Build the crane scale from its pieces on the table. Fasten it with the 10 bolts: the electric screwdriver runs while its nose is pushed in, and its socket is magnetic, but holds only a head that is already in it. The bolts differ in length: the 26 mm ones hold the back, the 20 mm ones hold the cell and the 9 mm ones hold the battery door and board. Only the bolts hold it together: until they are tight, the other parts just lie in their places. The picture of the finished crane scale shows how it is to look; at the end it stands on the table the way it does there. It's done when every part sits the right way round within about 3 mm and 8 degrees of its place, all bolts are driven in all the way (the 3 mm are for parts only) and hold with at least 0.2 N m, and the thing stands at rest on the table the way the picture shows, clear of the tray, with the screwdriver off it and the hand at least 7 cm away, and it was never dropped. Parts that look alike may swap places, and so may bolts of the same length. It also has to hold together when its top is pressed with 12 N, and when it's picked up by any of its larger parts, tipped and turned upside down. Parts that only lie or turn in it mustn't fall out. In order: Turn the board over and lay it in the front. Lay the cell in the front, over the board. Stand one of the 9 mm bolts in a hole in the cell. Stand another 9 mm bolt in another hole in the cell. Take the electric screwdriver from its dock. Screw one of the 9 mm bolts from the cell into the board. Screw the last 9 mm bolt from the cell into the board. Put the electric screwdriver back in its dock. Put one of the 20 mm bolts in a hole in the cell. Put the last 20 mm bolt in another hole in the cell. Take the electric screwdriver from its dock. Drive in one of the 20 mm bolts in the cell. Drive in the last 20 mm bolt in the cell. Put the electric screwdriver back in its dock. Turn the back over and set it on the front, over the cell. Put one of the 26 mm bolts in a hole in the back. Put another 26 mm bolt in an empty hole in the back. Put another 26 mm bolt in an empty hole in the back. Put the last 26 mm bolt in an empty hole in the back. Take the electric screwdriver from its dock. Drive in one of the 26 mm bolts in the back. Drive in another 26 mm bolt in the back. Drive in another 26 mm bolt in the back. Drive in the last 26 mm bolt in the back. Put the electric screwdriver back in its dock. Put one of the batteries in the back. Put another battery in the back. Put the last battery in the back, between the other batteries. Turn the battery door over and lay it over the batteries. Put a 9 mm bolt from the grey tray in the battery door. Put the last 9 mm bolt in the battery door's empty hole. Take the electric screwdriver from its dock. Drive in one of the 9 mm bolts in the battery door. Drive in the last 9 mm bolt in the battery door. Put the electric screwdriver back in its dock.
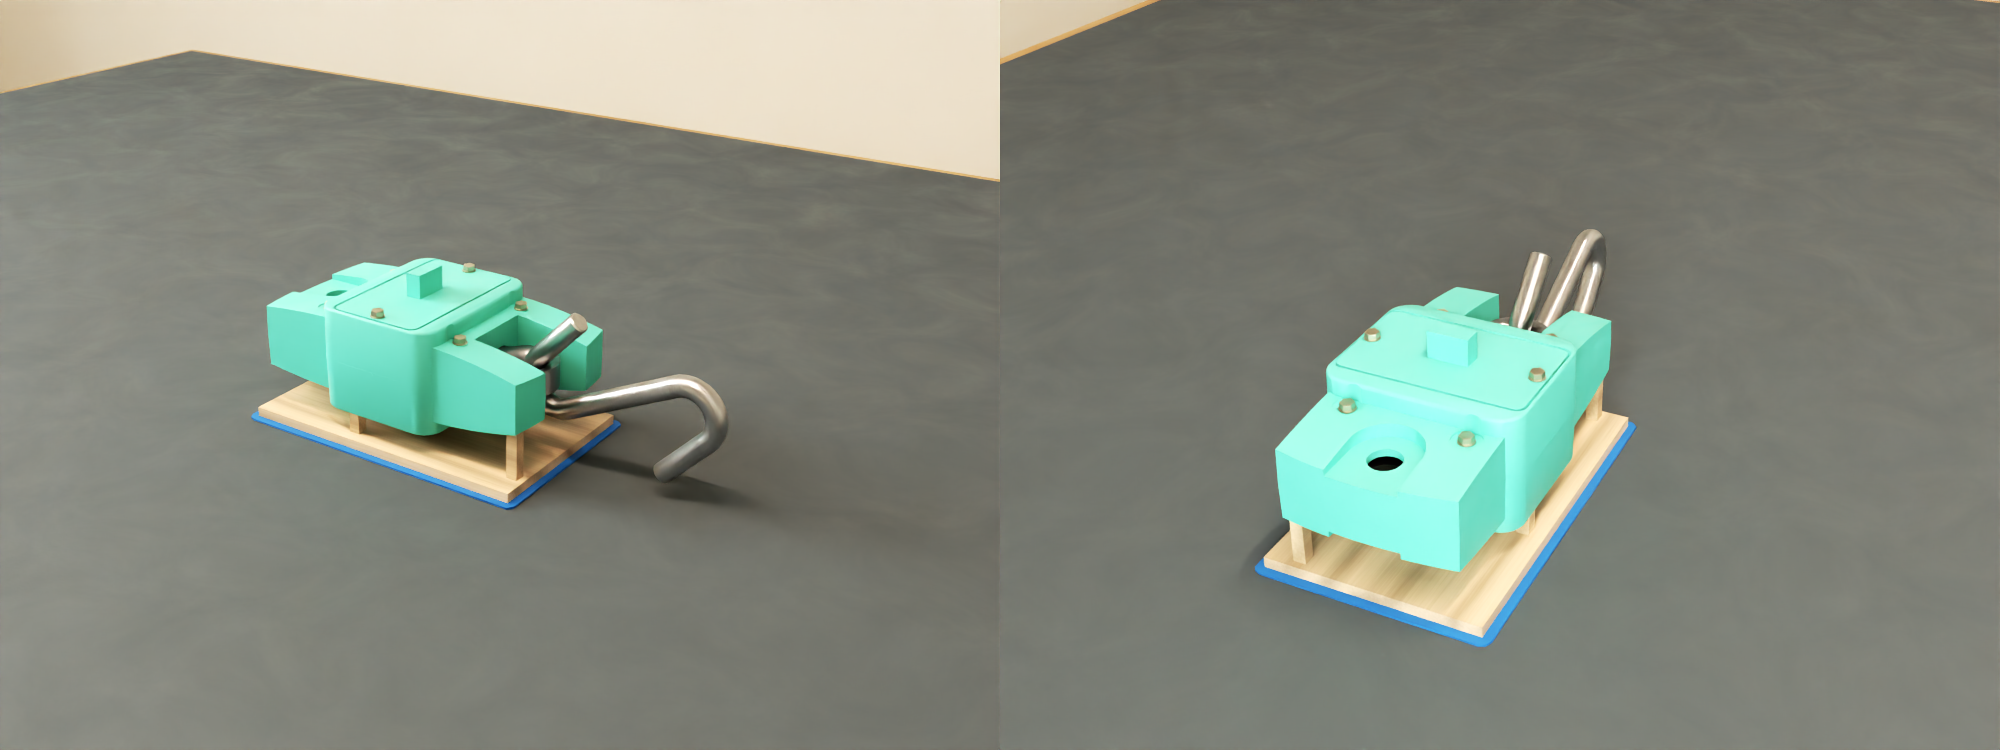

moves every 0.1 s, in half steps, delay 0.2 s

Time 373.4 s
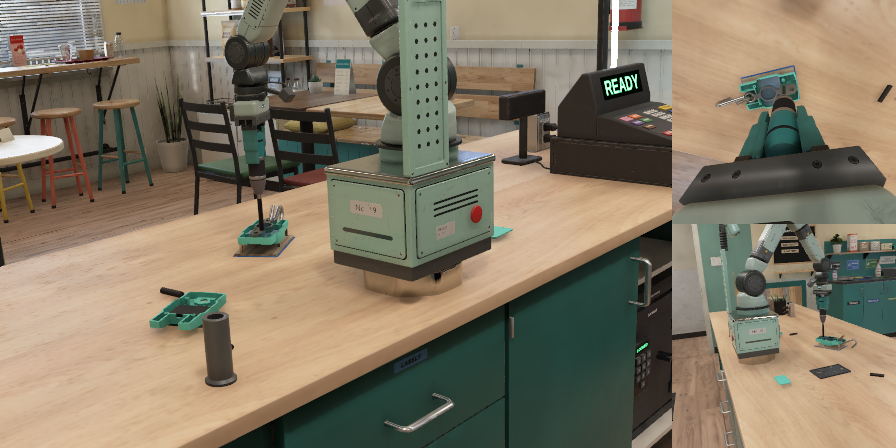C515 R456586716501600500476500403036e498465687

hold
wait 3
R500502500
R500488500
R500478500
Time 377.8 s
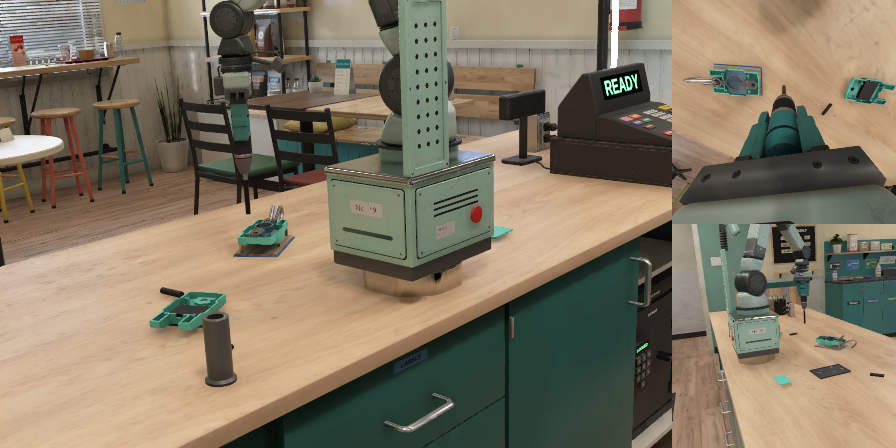C515 R452568684500600500507500400036e511455669

R490488392499470502500
R491488395499472502500
R491488395498472499500
R492488393498472499500
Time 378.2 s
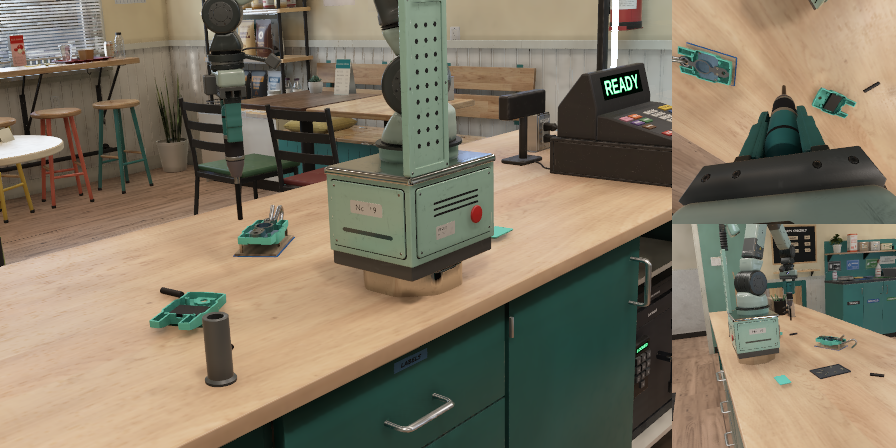C515 R451566664500600500526500403036e513454663

R493490395500472500500
R497492397500472500500
R497492397500472500500
R496492399500472500500
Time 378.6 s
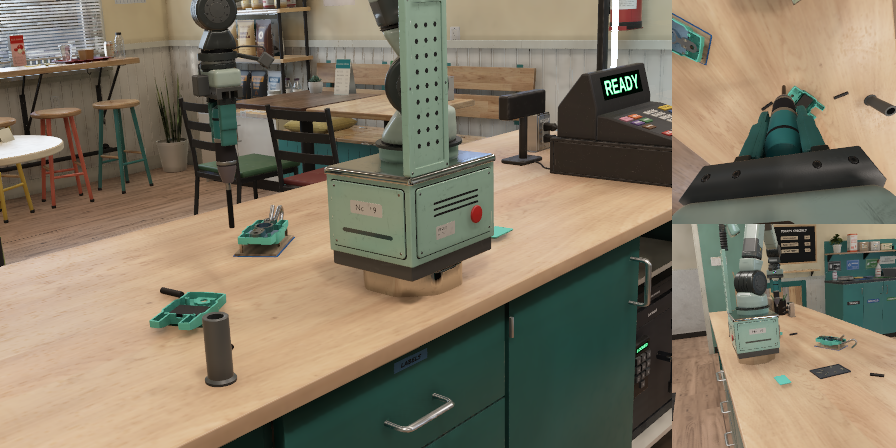C515 R450564641500600500545500411036e511455659

R498492395497470501500
R499490391497472501500
R500490396500472500500
R500492394500472500500
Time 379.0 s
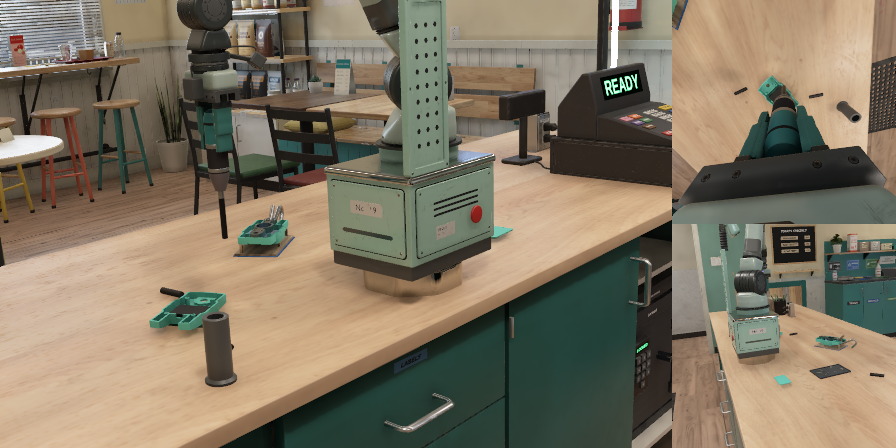C515 R449562619500600500564500423036e505457653

R501494396500472500500
R503496399500472500500
R504498395498472499500
R506502396497472501500
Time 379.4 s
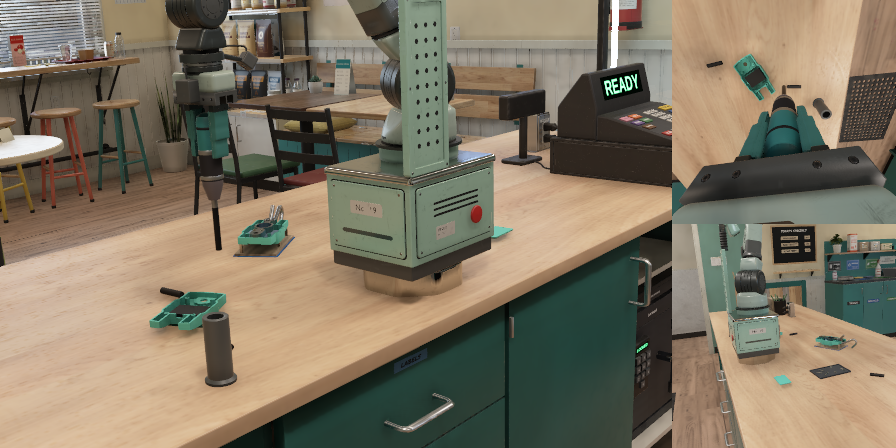C515 R449561593500600500580500440036e497462645

R509504393499472502500
R510508397500472500500e475540434
R510522397500472500500
R506540407500476500500
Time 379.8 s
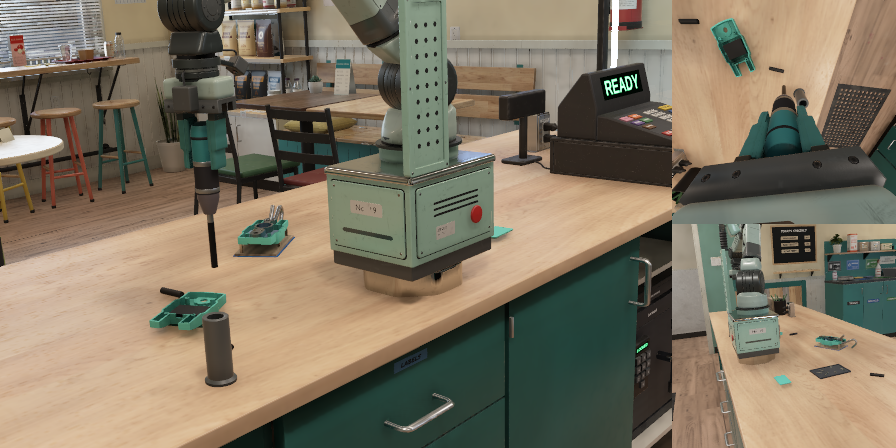C515 R451561571500600500591500458036e490469634

R504562437498484499500
R501578475
R498578495499498502500
R501568498
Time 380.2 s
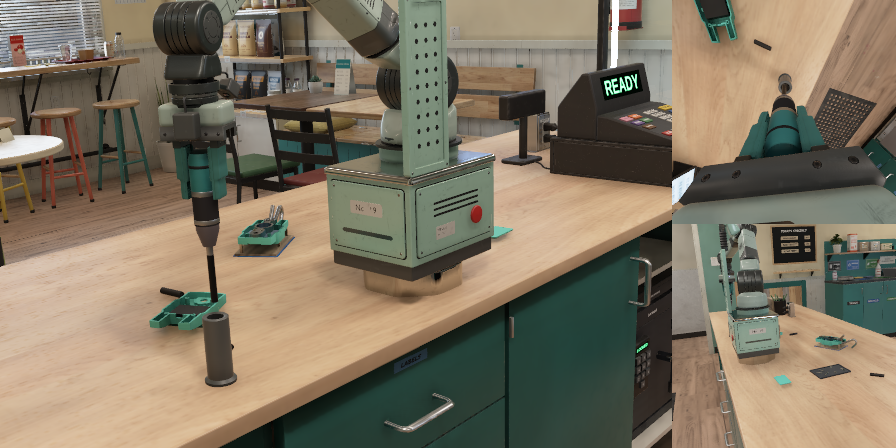C515 R453570552500600500597500475036e484480620

R501554498
R500544500
R499528502
R500516500
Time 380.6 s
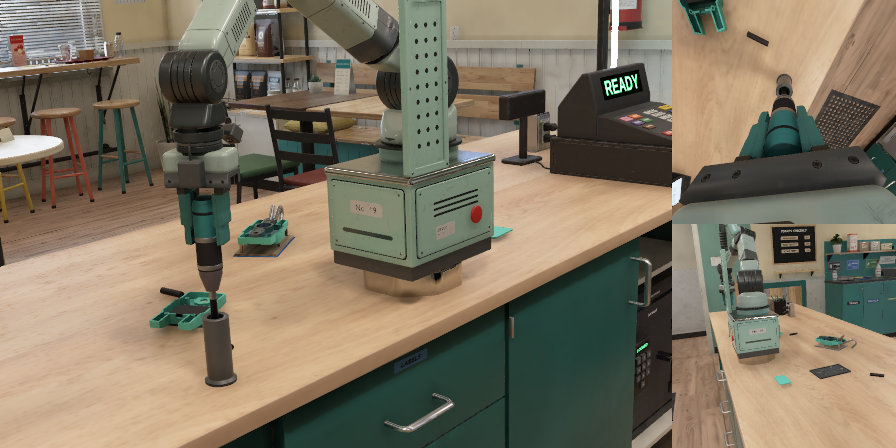C515 R453586550500600500597500476036e481486615

R501506498
R500500500
hold
hold
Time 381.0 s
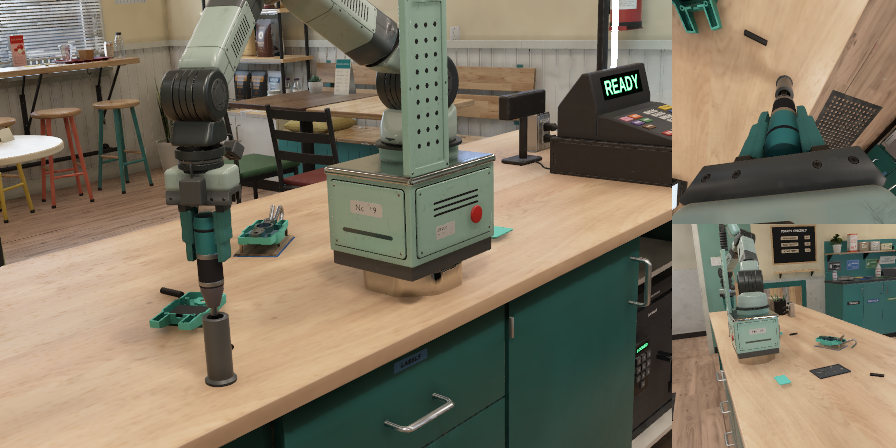C515 R452590550500600500597500475036e480489614

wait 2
R500504500
R500512500
R502518501
R502518501
